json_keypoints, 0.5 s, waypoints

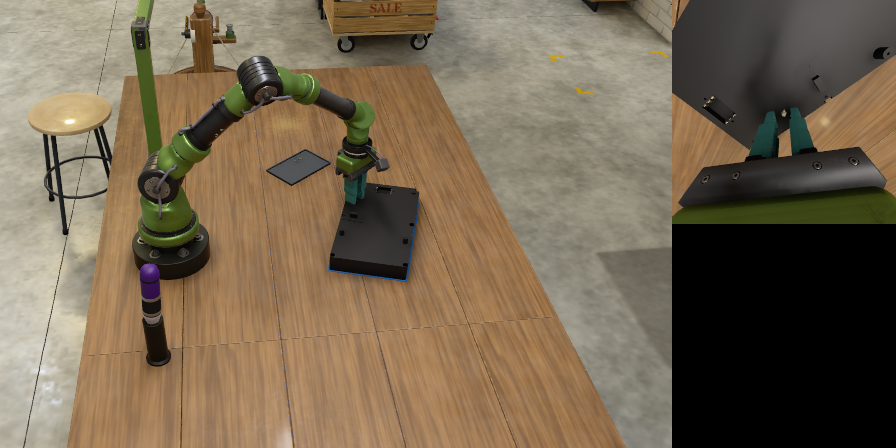R 435 109 820, 0 0 -100, -74 -67 0, 20. Camera 143 -1389 1902, 13 78 -61, 99 -14 3
{"arm": {"points": [434.3, 109.0, 939.9, 449.6, 122.3, 819.9, 419.8, 95.5, 819.8]}}

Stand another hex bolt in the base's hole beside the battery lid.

{"arm": {"points": [431.5, 109.5, 938.3, 439.4, 116.3, 818.3, 424.4, 102.8, 818.2]}}
